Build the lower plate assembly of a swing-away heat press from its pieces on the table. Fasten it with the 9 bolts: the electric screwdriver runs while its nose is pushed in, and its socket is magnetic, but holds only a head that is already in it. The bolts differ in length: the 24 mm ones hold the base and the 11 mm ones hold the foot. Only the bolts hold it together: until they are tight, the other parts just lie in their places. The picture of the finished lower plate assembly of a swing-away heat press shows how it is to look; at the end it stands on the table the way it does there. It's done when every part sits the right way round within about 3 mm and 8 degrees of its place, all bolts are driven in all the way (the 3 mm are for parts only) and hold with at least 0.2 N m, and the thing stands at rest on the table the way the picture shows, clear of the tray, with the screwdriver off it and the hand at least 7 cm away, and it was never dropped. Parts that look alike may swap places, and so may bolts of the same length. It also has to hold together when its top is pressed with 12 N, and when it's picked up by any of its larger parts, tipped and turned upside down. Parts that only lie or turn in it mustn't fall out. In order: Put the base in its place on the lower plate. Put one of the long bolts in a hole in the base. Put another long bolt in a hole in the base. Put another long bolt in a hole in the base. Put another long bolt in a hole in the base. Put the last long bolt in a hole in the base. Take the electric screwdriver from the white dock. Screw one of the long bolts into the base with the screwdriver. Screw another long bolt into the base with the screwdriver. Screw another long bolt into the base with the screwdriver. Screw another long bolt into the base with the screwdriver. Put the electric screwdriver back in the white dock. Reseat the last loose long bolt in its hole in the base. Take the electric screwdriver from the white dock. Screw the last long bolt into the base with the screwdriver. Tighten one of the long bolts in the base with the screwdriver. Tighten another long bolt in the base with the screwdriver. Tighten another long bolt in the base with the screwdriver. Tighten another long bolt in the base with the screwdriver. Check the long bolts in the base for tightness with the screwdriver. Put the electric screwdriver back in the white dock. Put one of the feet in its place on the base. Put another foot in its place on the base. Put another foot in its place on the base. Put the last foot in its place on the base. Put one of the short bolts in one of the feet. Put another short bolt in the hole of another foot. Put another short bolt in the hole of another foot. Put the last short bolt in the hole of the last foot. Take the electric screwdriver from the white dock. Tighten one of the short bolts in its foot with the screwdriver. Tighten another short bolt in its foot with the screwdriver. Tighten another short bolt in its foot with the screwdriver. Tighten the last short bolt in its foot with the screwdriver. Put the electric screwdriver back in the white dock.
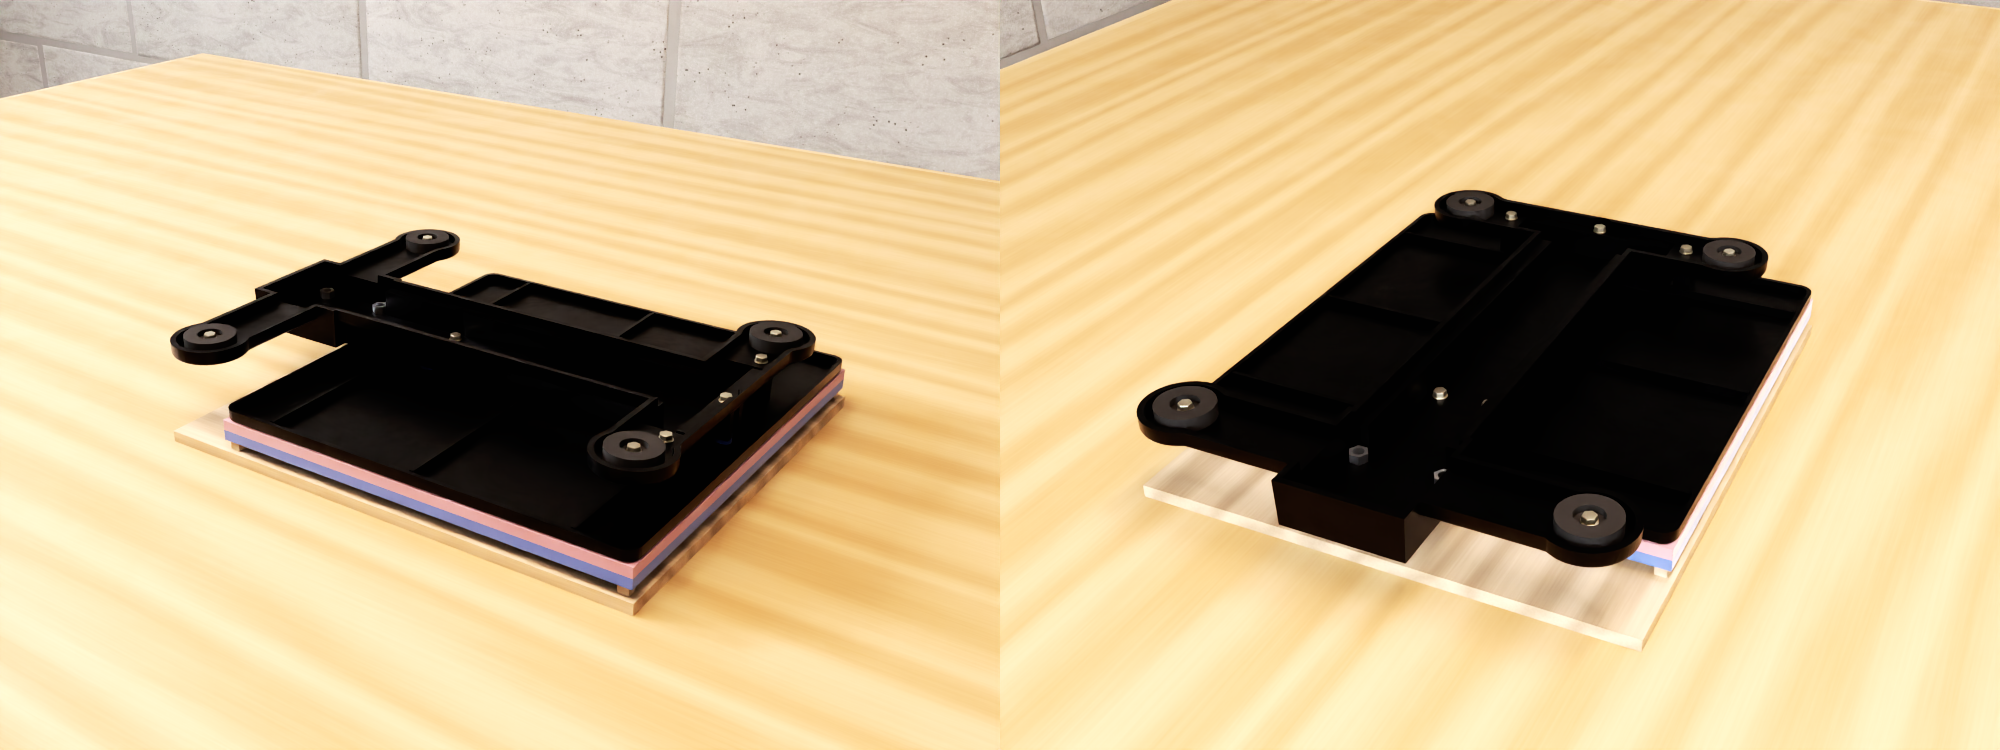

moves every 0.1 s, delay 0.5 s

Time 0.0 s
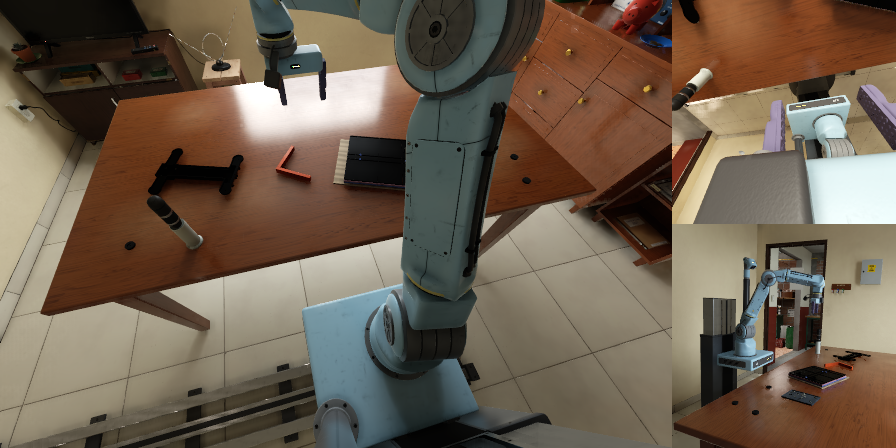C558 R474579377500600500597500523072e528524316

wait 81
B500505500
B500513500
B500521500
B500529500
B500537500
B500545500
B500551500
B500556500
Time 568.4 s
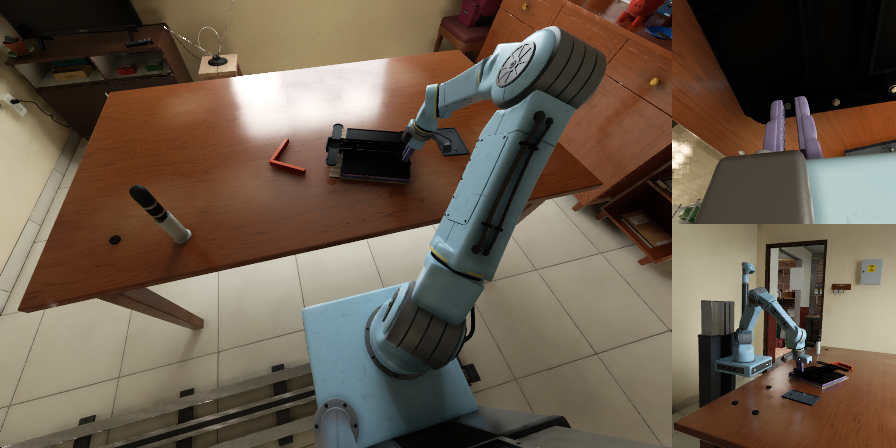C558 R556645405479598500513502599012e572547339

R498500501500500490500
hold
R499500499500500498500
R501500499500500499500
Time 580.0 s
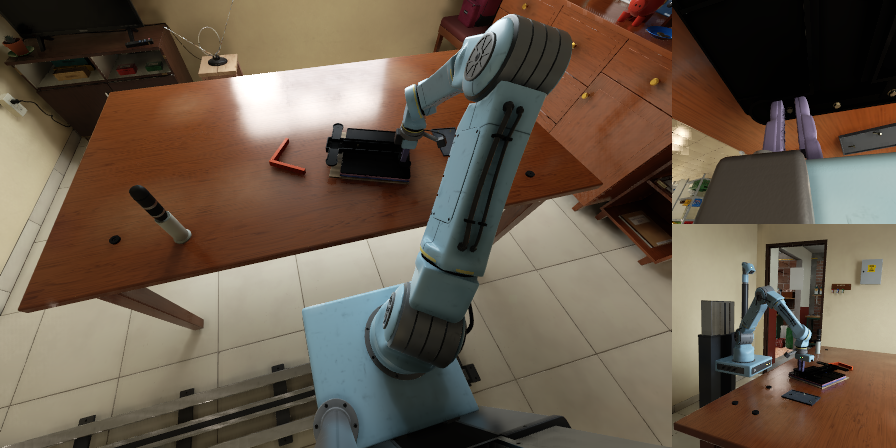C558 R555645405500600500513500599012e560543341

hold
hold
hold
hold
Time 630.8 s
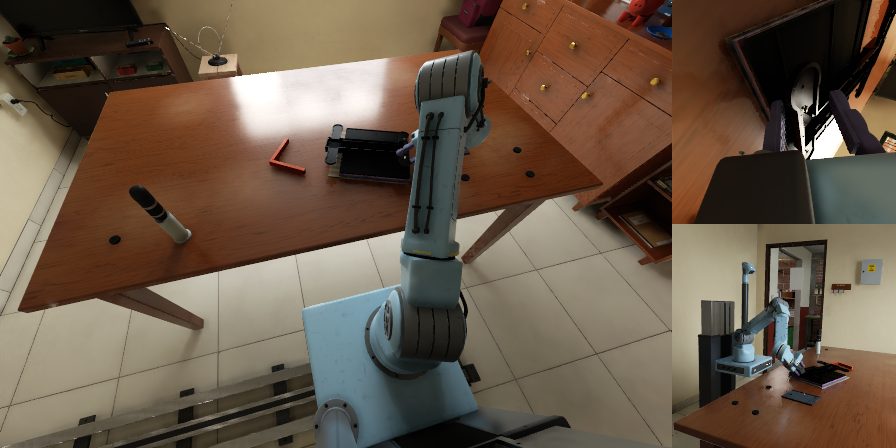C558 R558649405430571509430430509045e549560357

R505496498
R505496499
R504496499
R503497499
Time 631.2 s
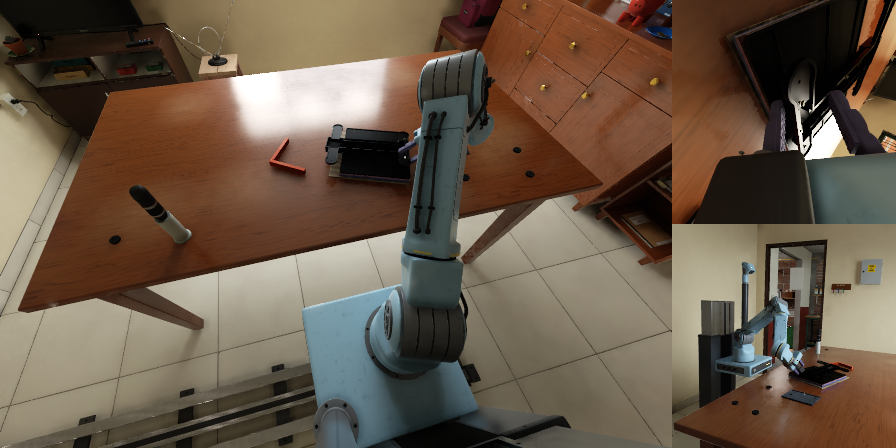C558 R559647405430571510430429509045e550559356

hold
R501499500
hold
hold
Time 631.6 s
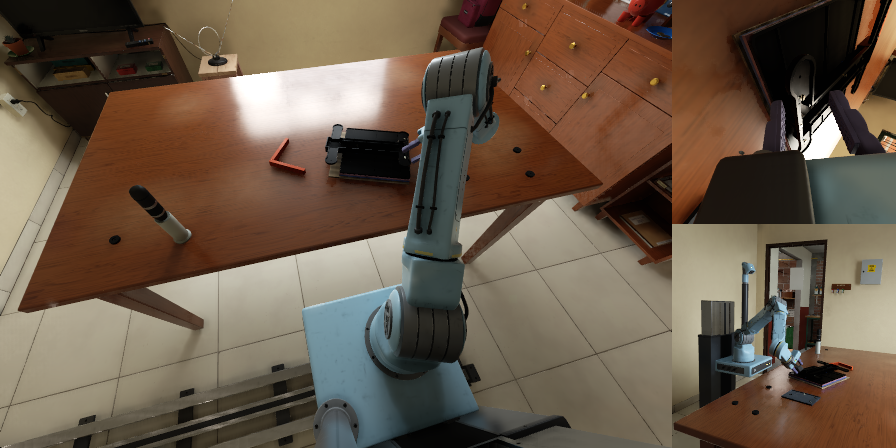C558 R562645404430571510430429509045e551558355

hold
hold
hold
hold
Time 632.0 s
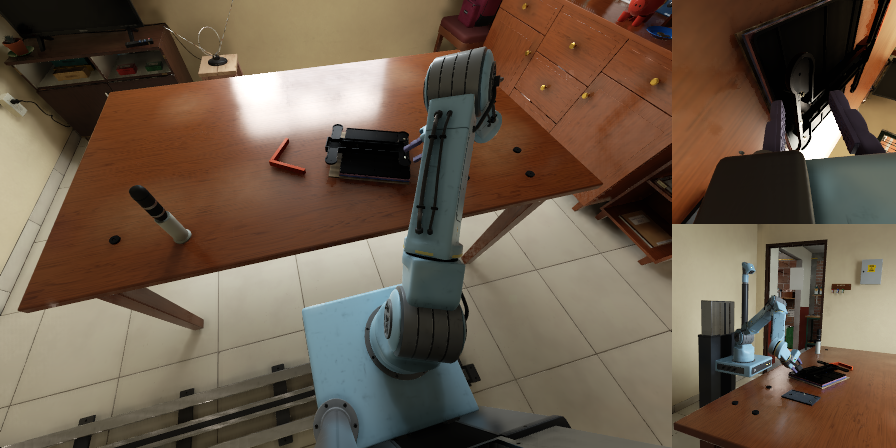C558 R562644404430571510430429509045e551558355

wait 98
R499501499
R497502499
R496503500
R496504500
R496504500
R497503500
R498502500
R498502500
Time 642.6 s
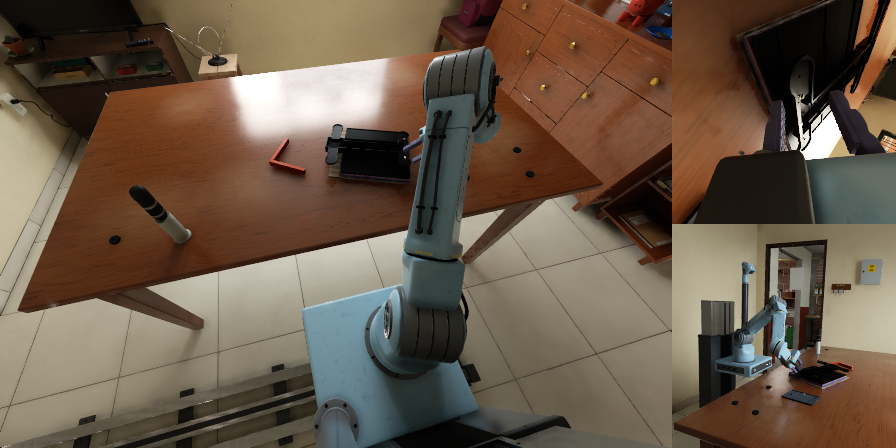C558 R561645404430571510430429509045e551558355

R498502500
R498502500
R498502500
R498502500
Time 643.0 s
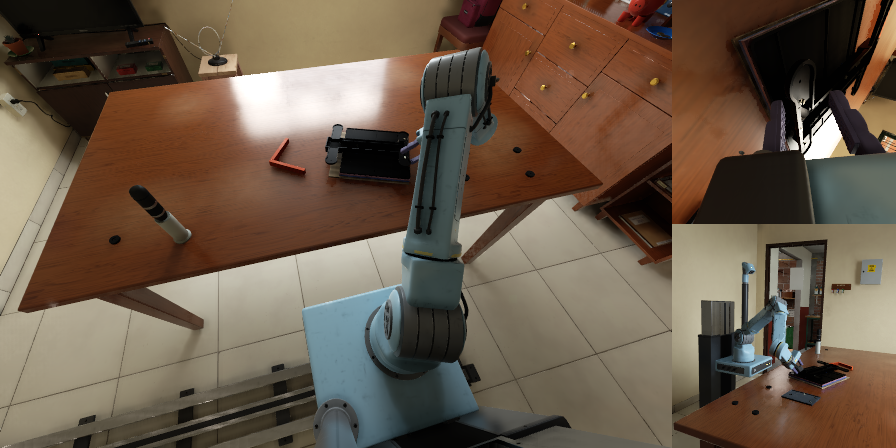C558 R560646404430571510430429509045e550559356

R498502500
R498502500
R498502501
hold
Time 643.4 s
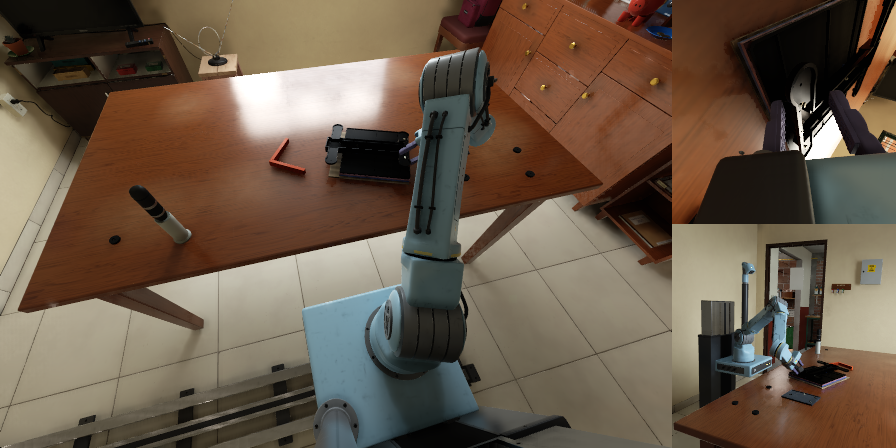C558 R559647404430571510430429509045e549559356

hold
hold
hold
hold
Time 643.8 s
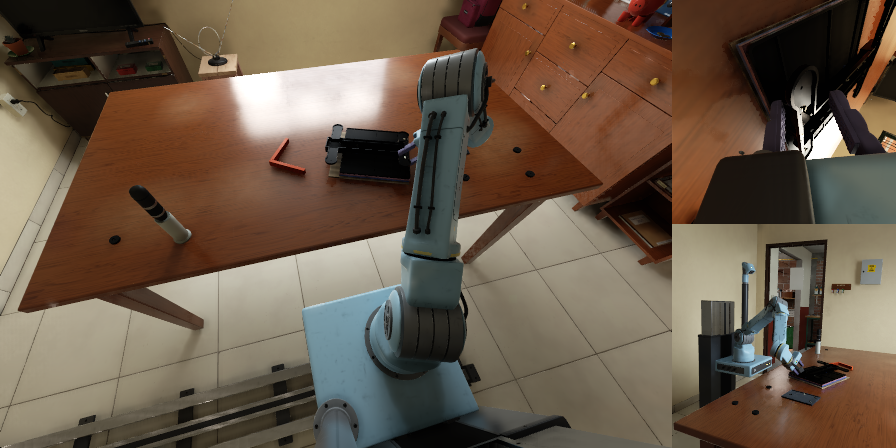C558 R558648404430571510430429509045e549559356

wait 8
R499500500
hold
R499501500
hold
R499501500
hold
hold
hold
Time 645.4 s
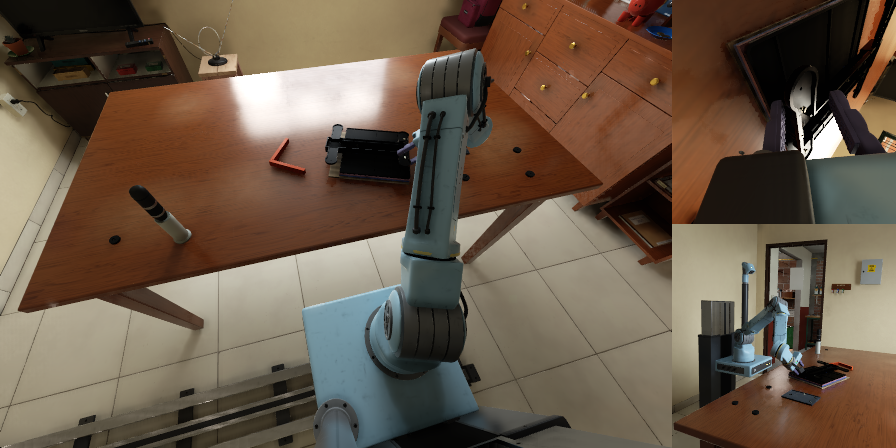C558 R558648404430571510430429509045e549559356

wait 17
R499501500
hold
hold
R499500500
hold
hold
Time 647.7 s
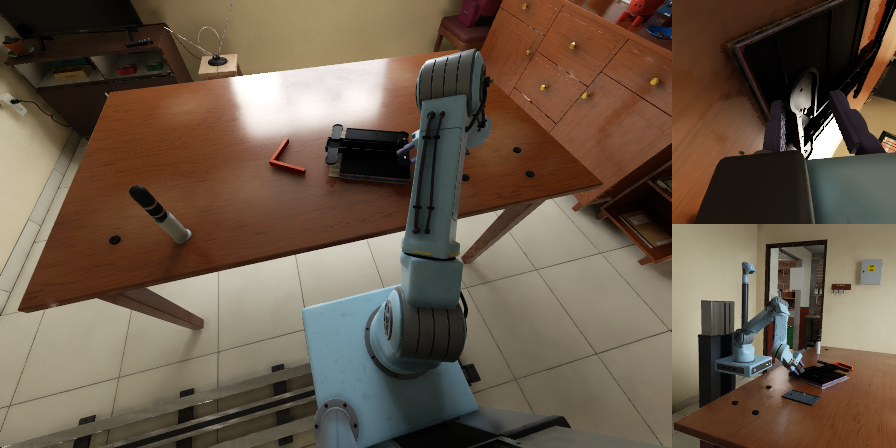C558 R557649404430571510430429509045e548560357

hold
hold
R499501500
hold
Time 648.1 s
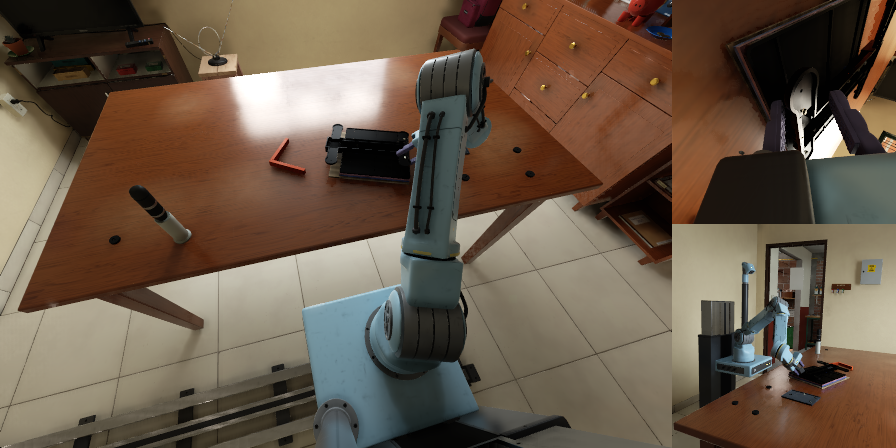C558 R557649404430571510430429509045e548560357

hold
hold
hold
hold
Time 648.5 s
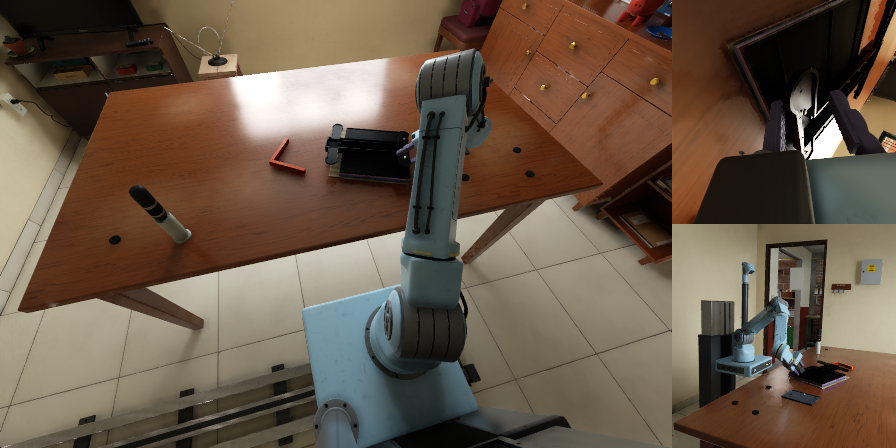C558 R557649404430571510430429509045e548559357

hold
hold
hold
hold
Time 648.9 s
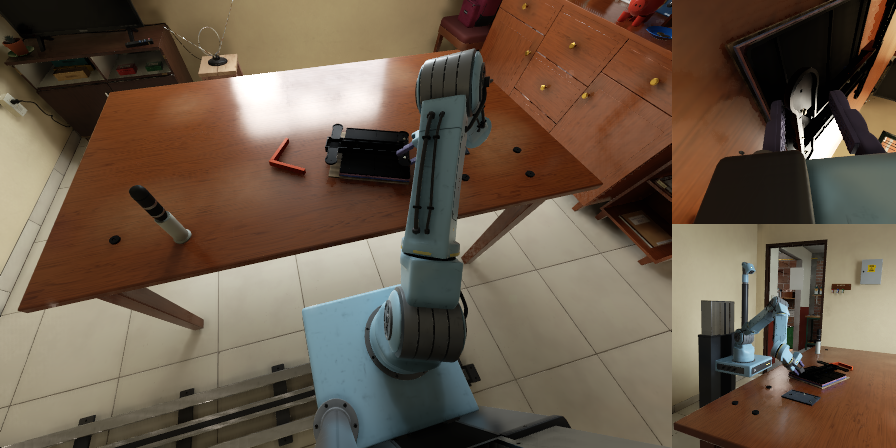C558 R557649404430571510430429509045e548559357

hold
hold
hold
hold
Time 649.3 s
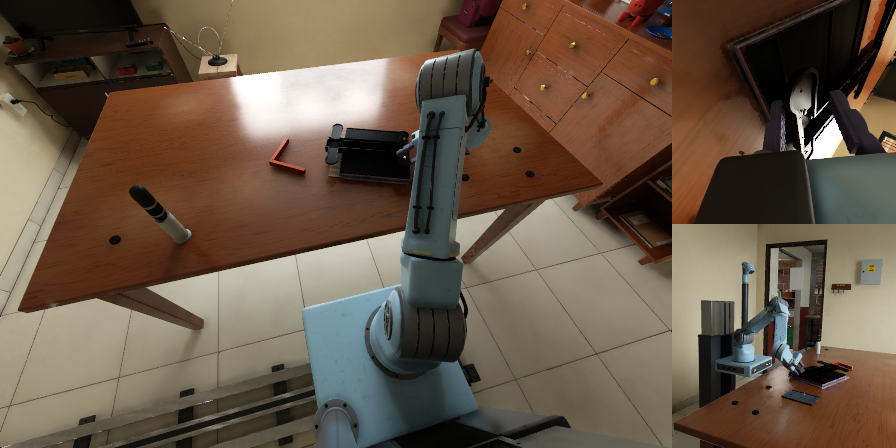C558 R557649404430571510430429509045e548559357

hold
hold
hold
R498501501
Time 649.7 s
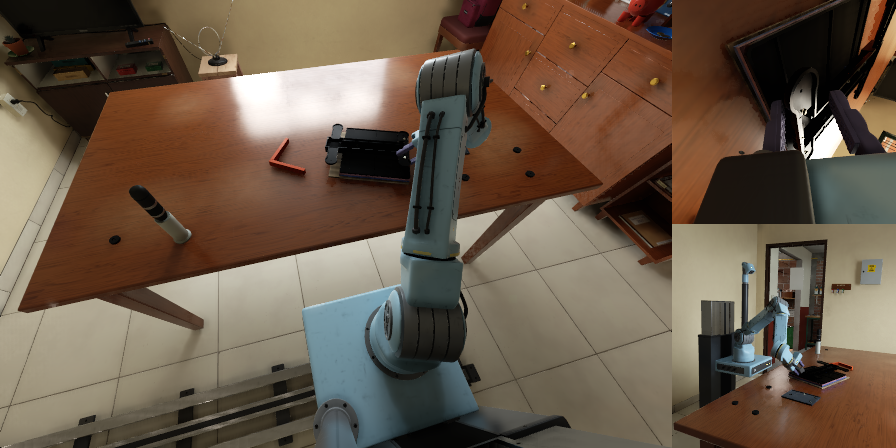C558 R557649404430571510430429509045e548560357

hold
hold
hold
hold
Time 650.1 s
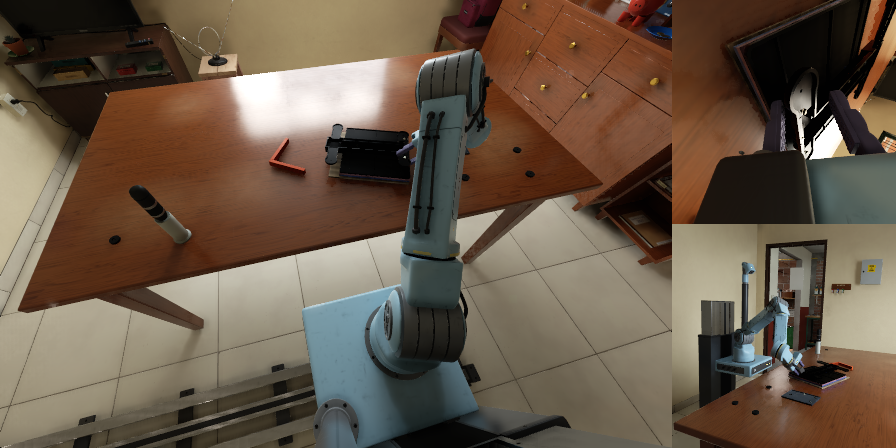C558 R557649404430571510430429509045e548560357

hold
hold
hold
hold
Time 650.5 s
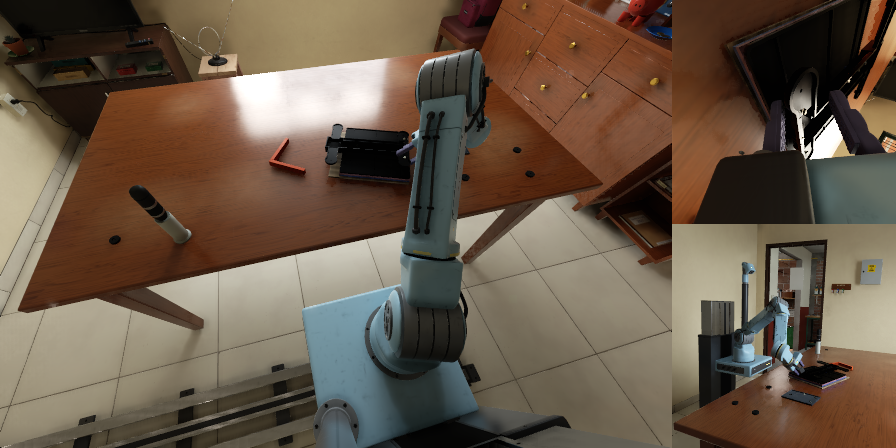C557 R557649404430571510430429509045e548560357

hold
hold
hold
hold
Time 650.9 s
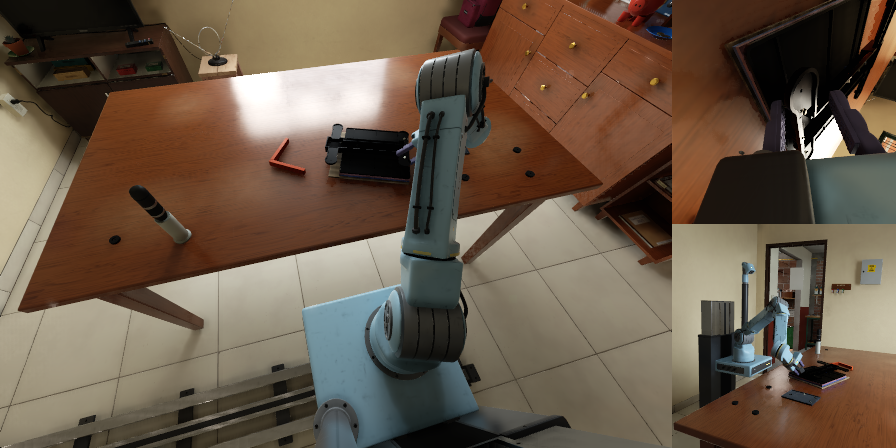C557 R557649404430571510430429509045e548560357

hold
hold
hold
hold
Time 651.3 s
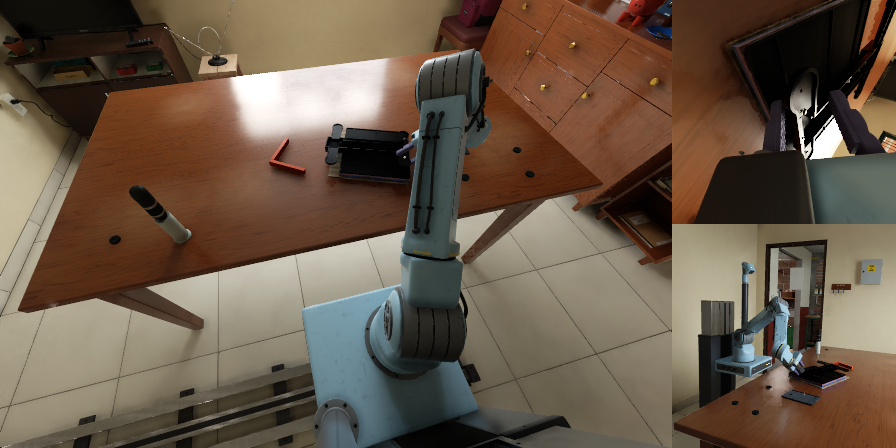C558 R557649404430571510430429509045e548560357

hold
hold
hold
hold
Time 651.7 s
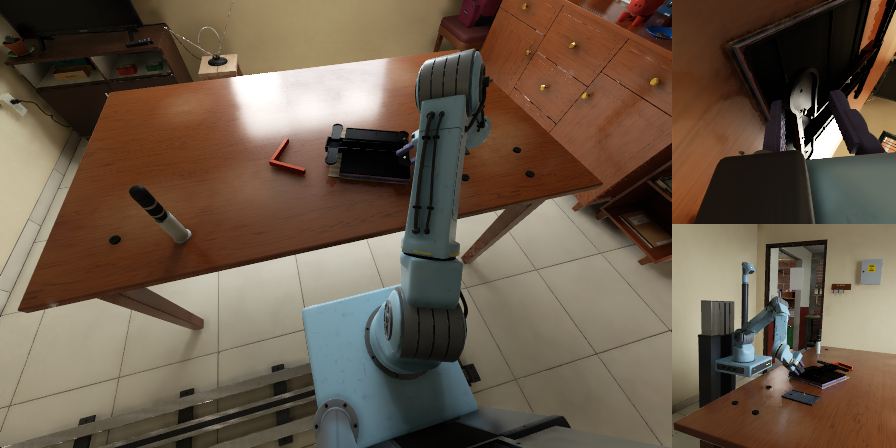C558 R557649404430571510430429509045e548560357

hold
hold
hold
R498501500
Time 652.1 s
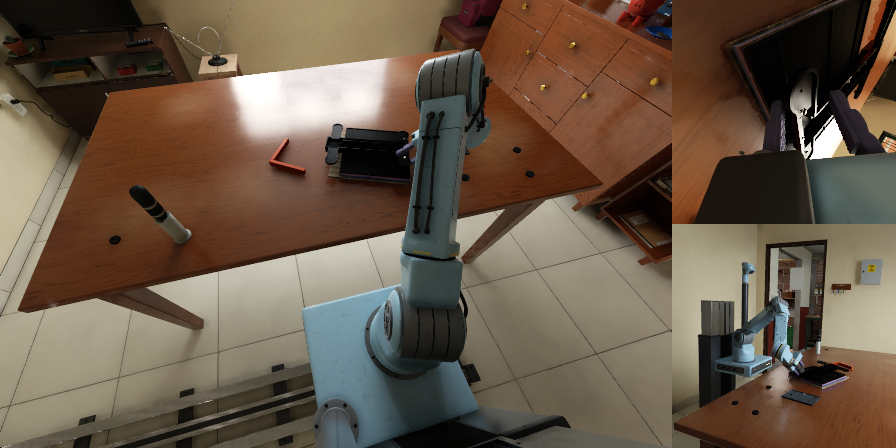C558 R557649404430571510430429509045e548560357

hold
hold
hold
hold
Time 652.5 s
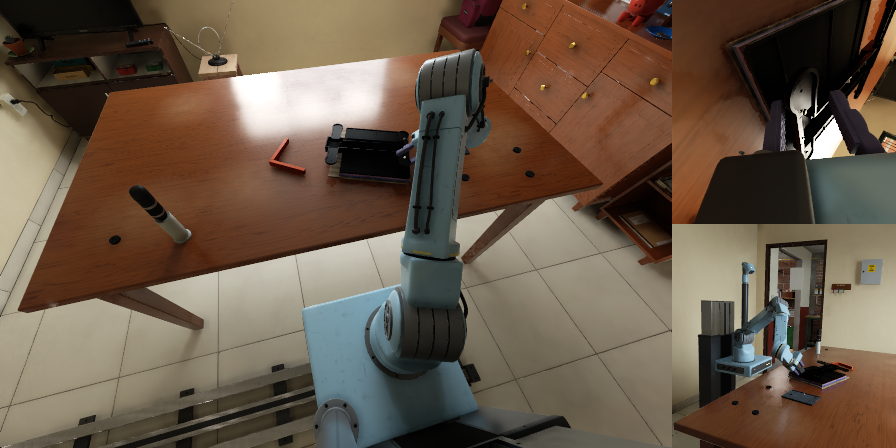C558 R557649404430571510430429509045e548560357

hold
hold
hold
hold
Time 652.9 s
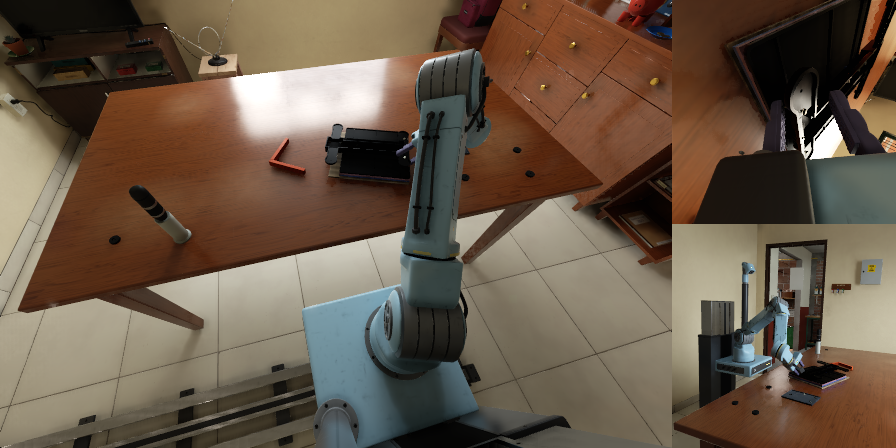C558 R557649404430571510430429509045e548559357

hold
hold
hold
hold
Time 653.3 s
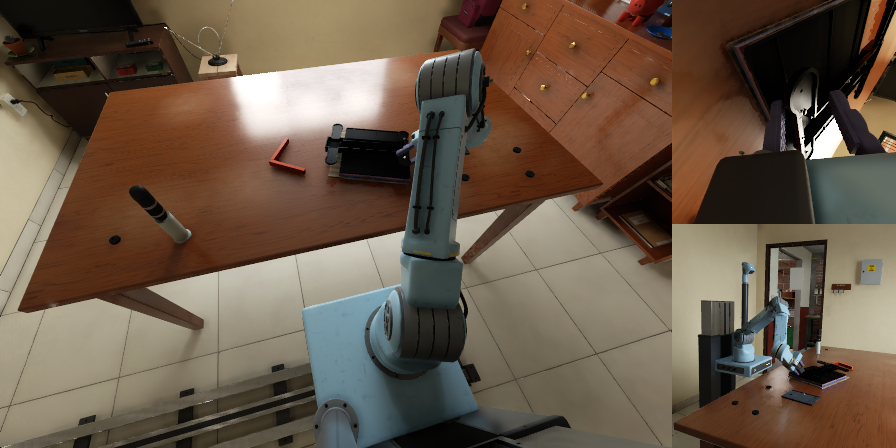C558 R557649404430571510430429509045e548559357

hold
hold
hold
hold
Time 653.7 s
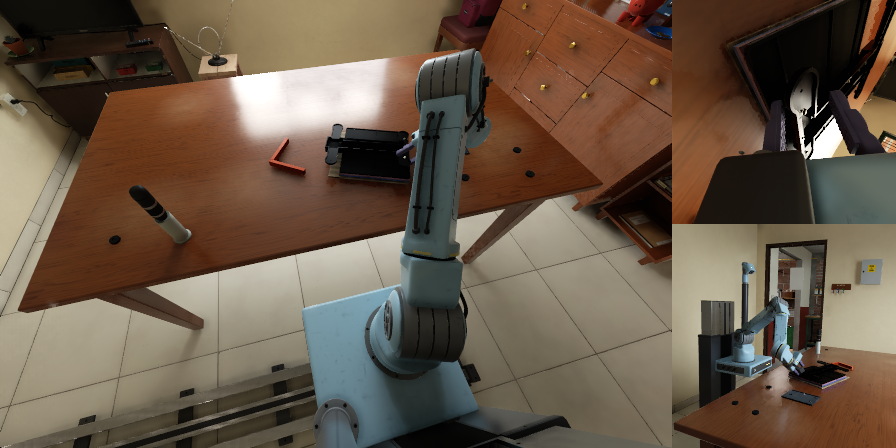C558 R557649404430571510430429509045e548559357

hold
hold
hold
hold
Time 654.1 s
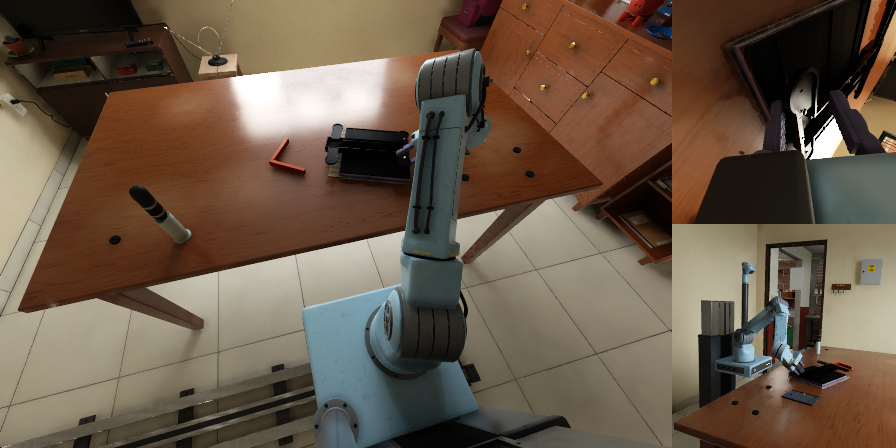C558 R557649404430571510430429509045e548559357

hold
hold
hold
hold
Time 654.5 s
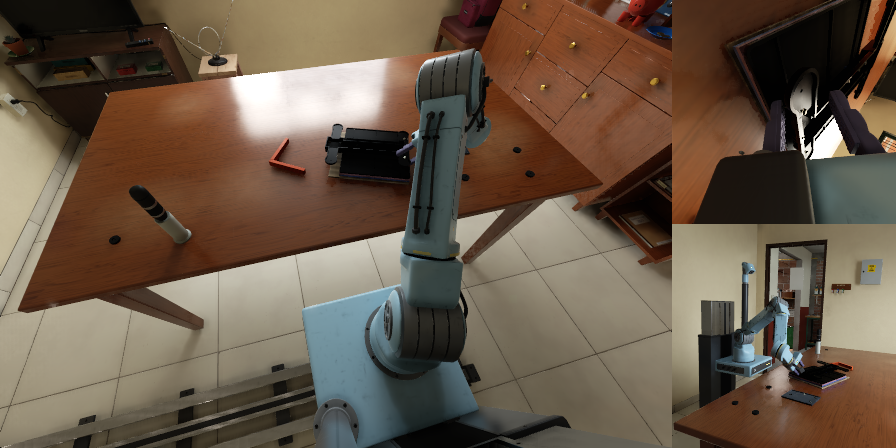C558 R557649404430571510430429509045e548559357

hold
hold
hold
hold
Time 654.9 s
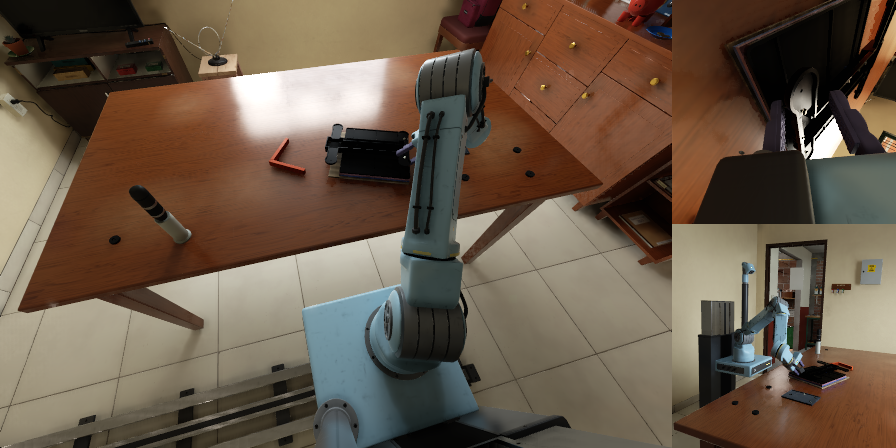C558 R557649404430571510430429509045e548559357

hold
hold
hold
hold
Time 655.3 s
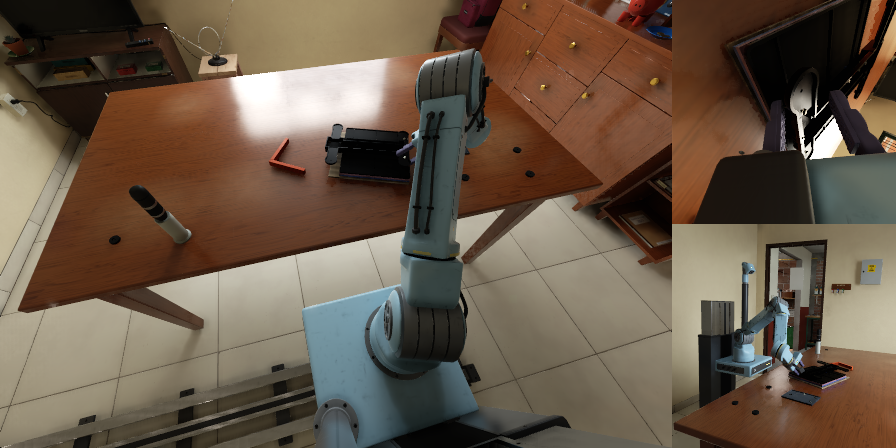C558 R557649404430571510430429509045e548559357

hold
hold
hold
hold
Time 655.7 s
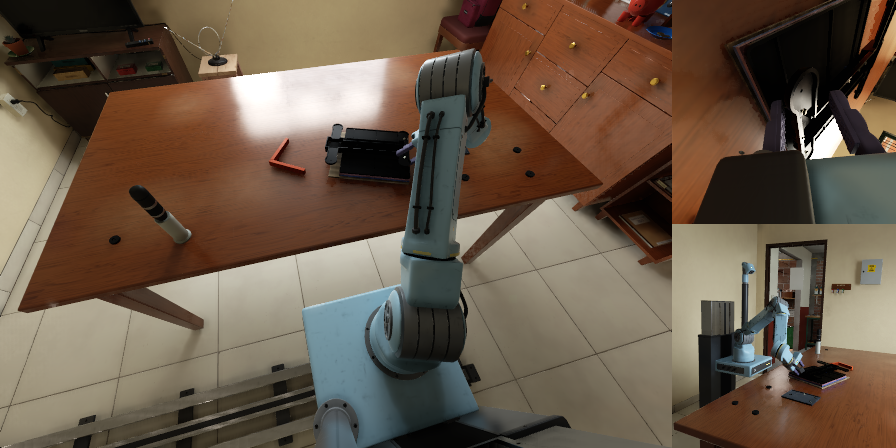C558 R557649404430571510430429509045e548559357

R497501500
hold
R496502501
hold
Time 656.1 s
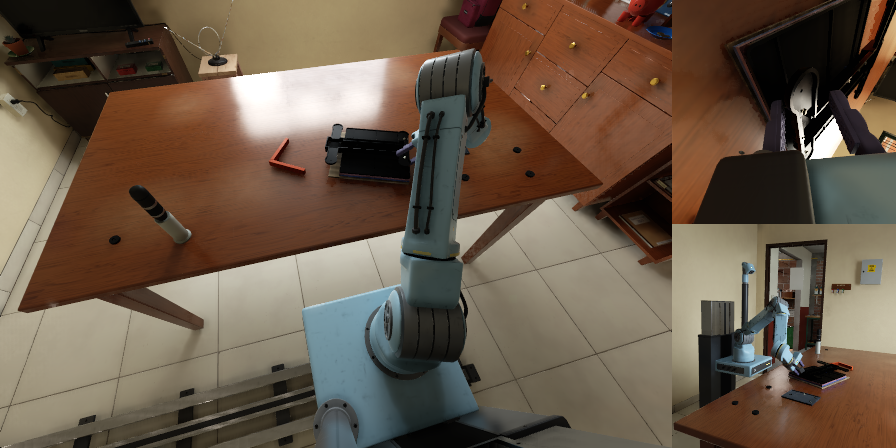C558 R557649404430571510430429509045e548559357

hold
hold
hold
hold
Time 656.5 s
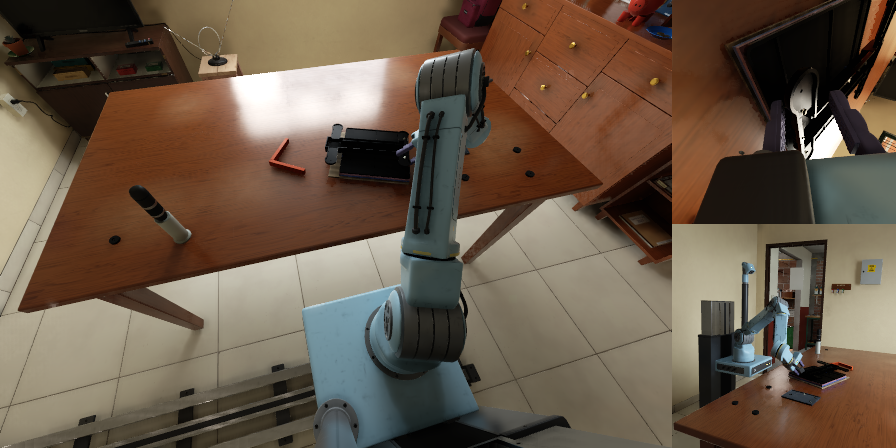C557 R557649404430571510430429509045e548559357

hold
hold
hold
hold
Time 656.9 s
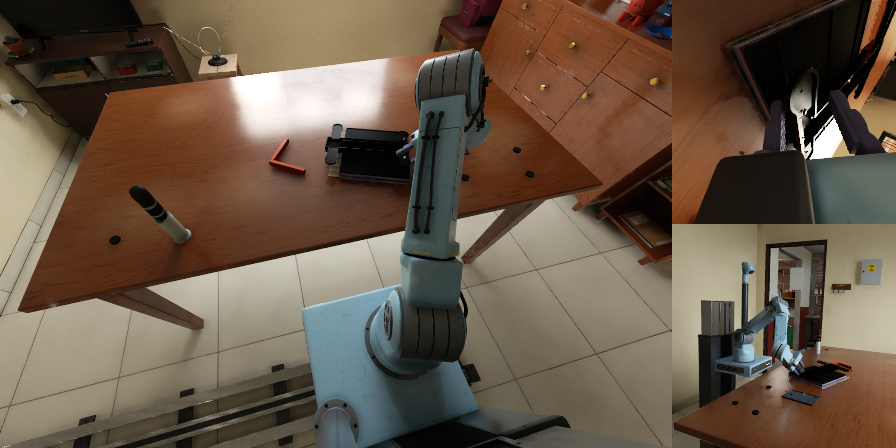C557 R557649404430571510430430509045e548559357

hold
hold
hold
hold
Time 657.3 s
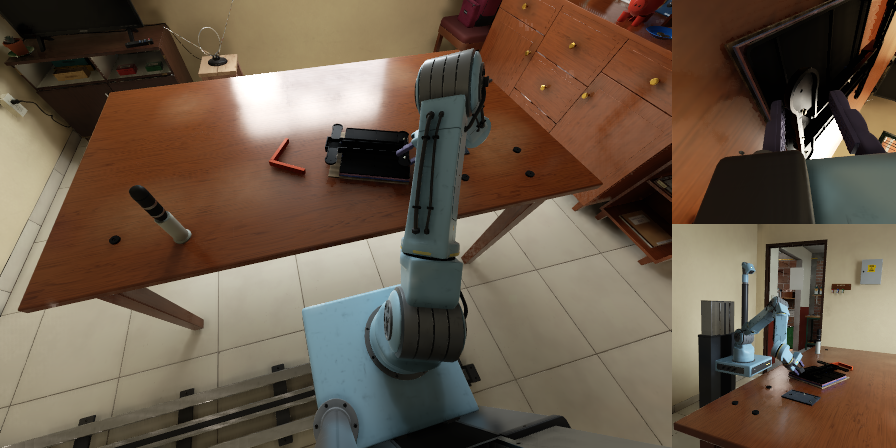C557 R557649404430571510430430509045e548559357

hold
hold
hold
hold
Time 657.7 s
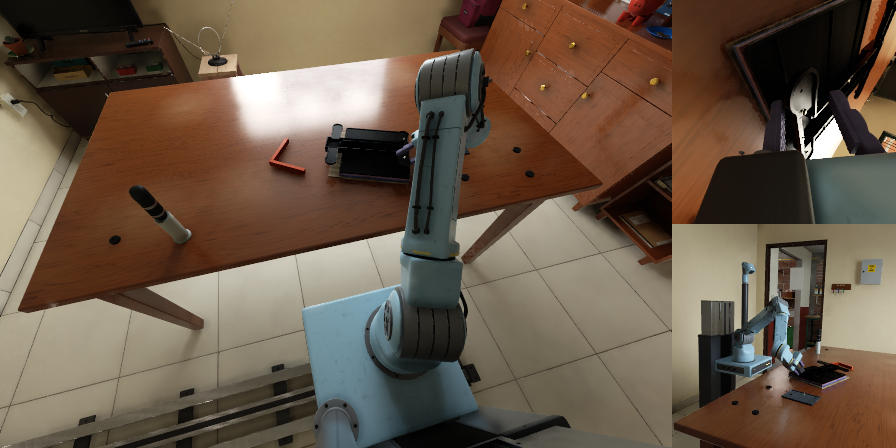C557 R557649404430571510430430509045e548559357

hold
hold
hold
hold
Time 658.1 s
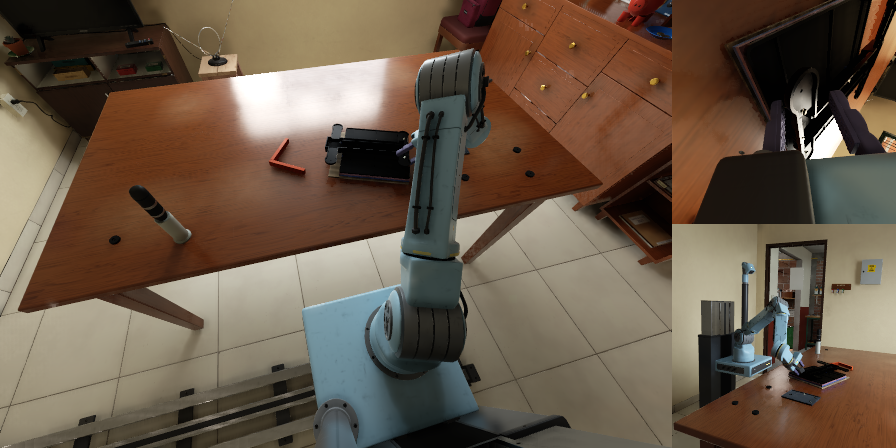C557 R557649404430571510430430509045e548559357

hold
hold
hold
hold
